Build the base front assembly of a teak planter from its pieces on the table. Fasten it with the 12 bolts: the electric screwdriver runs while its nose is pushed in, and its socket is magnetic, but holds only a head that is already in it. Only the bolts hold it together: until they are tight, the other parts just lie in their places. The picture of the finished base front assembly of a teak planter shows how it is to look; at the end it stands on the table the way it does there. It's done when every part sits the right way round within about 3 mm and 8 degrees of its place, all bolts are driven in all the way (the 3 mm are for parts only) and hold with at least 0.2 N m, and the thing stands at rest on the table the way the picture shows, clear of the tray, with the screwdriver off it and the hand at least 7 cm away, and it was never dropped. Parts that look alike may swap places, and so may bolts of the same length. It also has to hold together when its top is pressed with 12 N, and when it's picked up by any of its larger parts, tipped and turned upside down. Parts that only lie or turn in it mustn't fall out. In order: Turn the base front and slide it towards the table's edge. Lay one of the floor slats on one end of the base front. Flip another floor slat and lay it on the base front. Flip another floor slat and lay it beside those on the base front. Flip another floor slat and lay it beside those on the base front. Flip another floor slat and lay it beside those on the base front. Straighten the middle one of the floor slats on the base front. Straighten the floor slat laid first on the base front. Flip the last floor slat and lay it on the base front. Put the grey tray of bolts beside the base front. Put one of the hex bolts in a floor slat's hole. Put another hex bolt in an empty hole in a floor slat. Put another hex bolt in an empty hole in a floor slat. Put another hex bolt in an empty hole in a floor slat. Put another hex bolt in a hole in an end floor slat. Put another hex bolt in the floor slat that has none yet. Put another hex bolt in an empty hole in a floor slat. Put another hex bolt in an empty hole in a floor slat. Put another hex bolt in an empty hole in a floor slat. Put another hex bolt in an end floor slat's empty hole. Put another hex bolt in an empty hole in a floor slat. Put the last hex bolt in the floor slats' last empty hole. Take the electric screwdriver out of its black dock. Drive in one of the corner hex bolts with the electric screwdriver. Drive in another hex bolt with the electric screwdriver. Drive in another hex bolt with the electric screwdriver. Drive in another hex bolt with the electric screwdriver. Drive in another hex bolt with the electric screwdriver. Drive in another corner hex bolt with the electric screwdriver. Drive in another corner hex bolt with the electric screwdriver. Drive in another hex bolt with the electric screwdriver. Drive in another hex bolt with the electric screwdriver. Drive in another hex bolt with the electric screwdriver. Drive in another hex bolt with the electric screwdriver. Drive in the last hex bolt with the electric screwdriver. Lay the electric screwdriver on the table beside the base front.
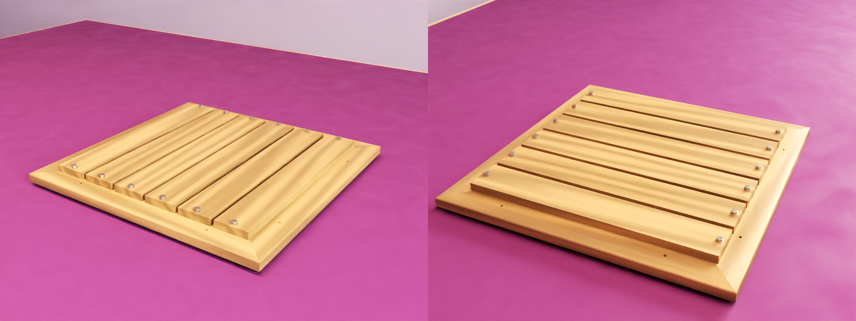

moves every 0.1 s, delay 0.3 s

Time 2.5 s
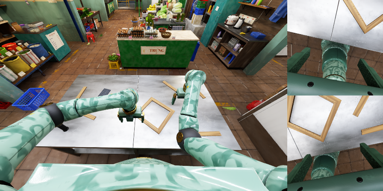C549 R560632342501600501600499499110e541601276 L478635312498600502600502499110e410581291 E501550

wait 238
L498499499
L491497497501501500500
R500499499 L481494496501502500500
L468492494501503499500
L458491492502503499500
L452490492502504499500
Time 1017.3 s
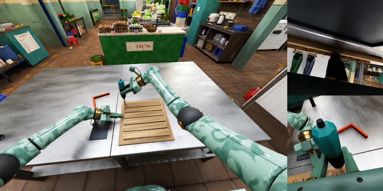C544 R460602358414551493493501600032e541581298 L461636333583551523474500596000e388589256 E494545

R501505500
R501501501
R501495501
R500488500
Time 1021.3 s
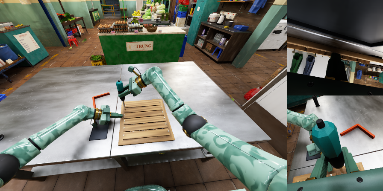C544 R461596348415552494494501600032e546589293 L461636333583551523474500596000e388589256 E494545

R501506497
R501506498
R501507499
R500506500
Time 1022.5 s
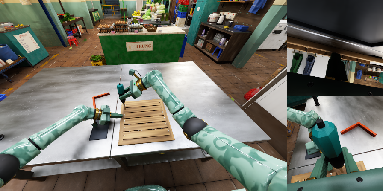C544 R461600347414551494494501600032e547591292 L461636333583551523474500596000e388589256 E494545

hold
hold
R501506500
hold
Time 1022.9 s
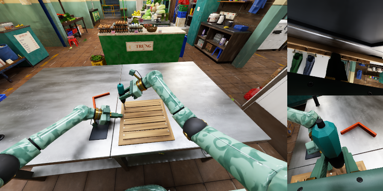C544 R462600347414551494494501600032e547591291 L461636333583551523474500596000e388589256 E494545

hold
hold
R500506500
hold
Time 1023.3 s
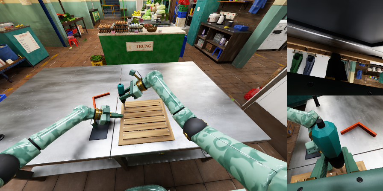C544 R462600347414551494493501600032e547591291 L461636333583551523474500596000e388589256 E494545

R501507500
hold
R501506500
hold
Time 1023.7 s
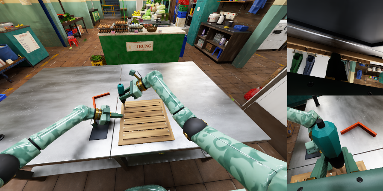C544 R462600347414551494494501600032e547591291 L461636333583551523474500596000e388589256 E494545

R500507500
hold
hold
hold
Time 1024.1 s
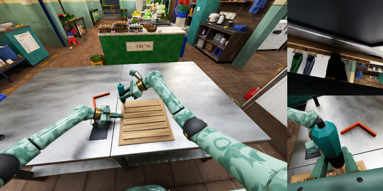C544 R462601347414551494494501600032e547591291 L461636333583551523474500596000e388589256 E494545

hold
hold
hold
hold
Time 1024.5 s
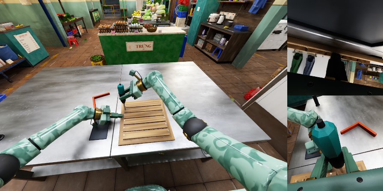C544 R462601347414551494494501600032e547591291 L461636333583551523474500596000e388589256 E494545

hold
hold
hold
hold
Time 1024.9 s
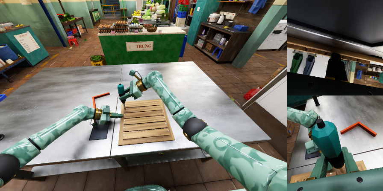C544 R462601347414551494494501600032e547591291 L461636333583551523474500596000e388589256 E494545

R501507500
hold
hold
hold
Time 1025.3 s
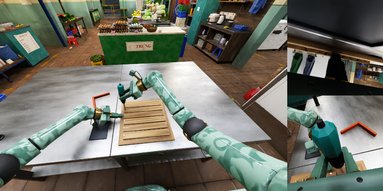C544 R462601347414551494494501600032e547591291 L461636333583551523474500596000e388589256 E494545

hold
hold
hold
hold
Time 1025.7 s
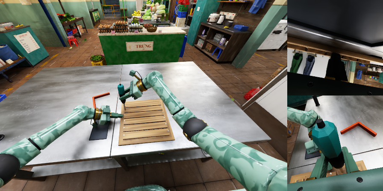C544 R462601347414551494494501600032e547592291 L461636333583551523474500596000e388589256 E494545

hold
hold
hold
R501507500
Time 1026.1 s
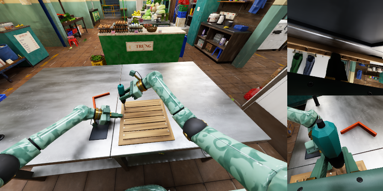C544 R462601347414551494494501600032e547592291 L461636333583551523474500596000e388589256 E494545

hold
hold
hold
hold
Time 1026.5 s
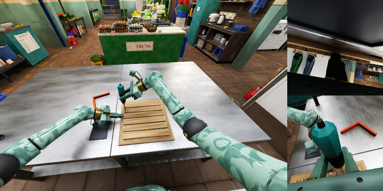C544 R462601347414551494493501600032e547592291 L461636333583551523474500596000e388589256 E494545

hold
hold
hold
hold
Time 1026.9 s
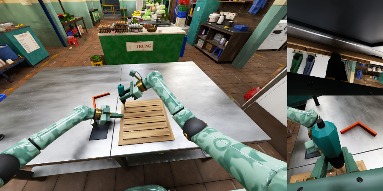C544 R462601347414551494493501600032e547592291 L461636333583551523474500596000e388589256 E494545

hold
R500507500
hold
hold
